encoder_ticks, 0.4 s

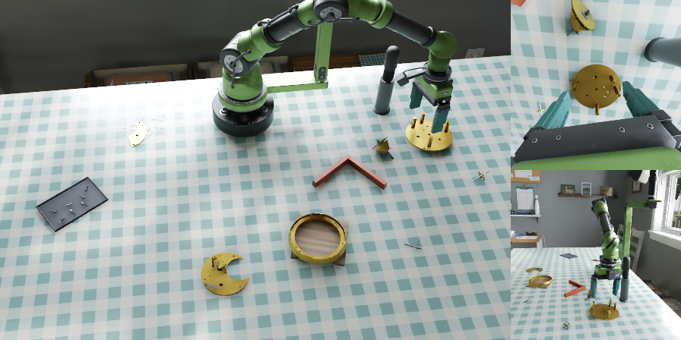R joints -55 40 30 87 -46 69 -30, 136 465 840, 7 0 -100, -96 -26 -7, 94. Camera 1229 -98 1974, -64 7 -76, 11 99 0
1424,2506,2393,3042,1521,2830,1706,94

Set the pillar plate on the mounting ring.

1426,2514,2390,3048,1521,2814,1713,94
